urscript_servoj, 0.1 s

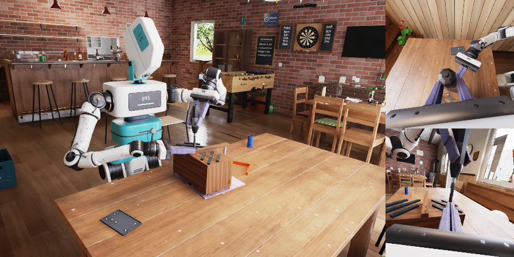R joints 28 33 -39 110 -97 31 -37, 507 33 985, 42 90 -11, 90 -43 0, 2. L joints 91 31 -60 89 -80 87 166, 514 32 1123, 15 -56 -82, -97 -26 0, 34. Torso joints 340. Base. Camera 1385 -744 1457, -72 63 -30, 65 76 4
servoj([0.4820, 0.5773, -0.6827, 1.9262, -1.6895, 0.5389, -0.6377]) # right
rq_move(252) # right
servoj([1.5904, 0.5383, -1.0415, 1.5548, -1.3956, 1.5162, 2.9008]) # left
rq_move(187) # left
set_torso([0.340])
set_base([0.000, 0.000, 0.0000])

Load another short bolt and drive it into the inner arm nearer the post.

servoj([0.4812, 0.5769, -0.6811, 1.9287, -1.6851, 0.5342, -0.6417]) # right
rq_move(255) # right
servoj([1.5790, 0.5436, -1.0460, 1.5657, -1.4019, 1.5067, 2.8998]) # left
rq_move(207) # left
set_base([0.000, 0.000, -0.0002])
